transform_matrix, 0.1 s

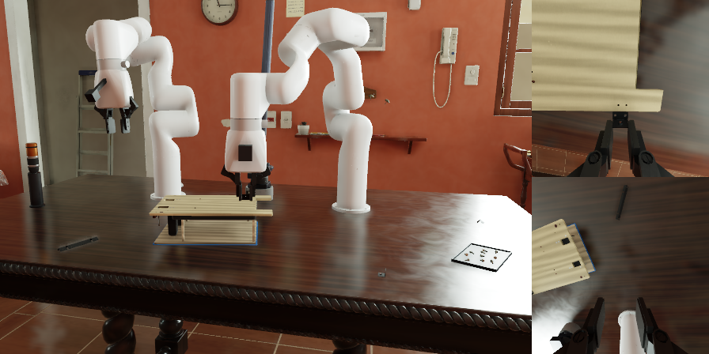R 382 -321 290, 0 5 -100, -9 -99 -5, 40. L 485 84 145, -1 -1 -100, -24 97 -1, 19. Camera 1505 368 386, -96 -22 -19, -22 97 1
right matrix: 0.996 -0.087 0.002 0.382 -0.087 -0.995 0.051 -0.321 -0.002 -0.051 -0.999 0.290; gripper: 0.040
left matrix: -0.970 -0.241 -0.011 0.485 -0.241 0.970 -0.009 0.084 0.013 -0.006 -1.000 0.145; gripper: 0.019

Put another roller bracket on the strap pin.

right matrix: 1.000 -0.008 0.001 0.382 -0.008 -1.000 0.007 -0.330 0.001 -0.007 -1.000 0.291
left matrix: -0.973 -0.233 -0.004 0.485 -0.233 0.973 0.001 0.086 0.004 0.002 -1.000 0.128; gripper: 0.011
